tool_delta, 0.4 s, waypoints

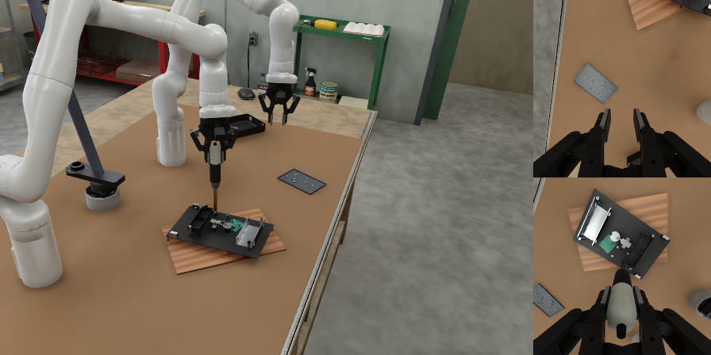R -108 595 1110, 2 100 -2, -97 2 -26, 31. L 69 577 1353, 0 100 0, -100 0 -1, 33. Camera 829, 3 51 86, 100 -6 0

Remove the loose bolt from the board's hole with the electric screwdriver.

R500500500500500500490 L500500500500500500500
